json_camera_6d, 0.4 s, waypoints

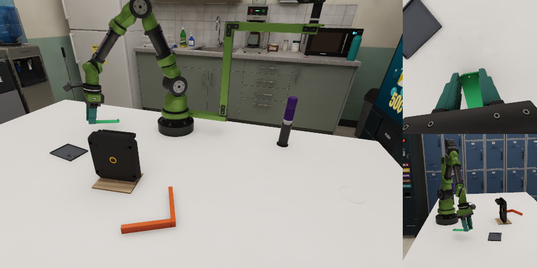R -479 -63 949, -20 92 34, -59 -39 71, 33. Camera 468, 3 -88 -47
{"arm": {"position": [-0.479, -0.063, 0.949], "rotation": [-0.785, 0.061, -0.617, -0.587, -0.391, 0.709], "gripper": 0.033}}

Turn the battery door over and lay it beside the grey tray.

{"arm": {"position": [-0.497, -0.108, 0.911], "rotation": [-0.624, -0.342, -0.703, -0.588, -0.388, 0.710], "gripper": 0.030}}
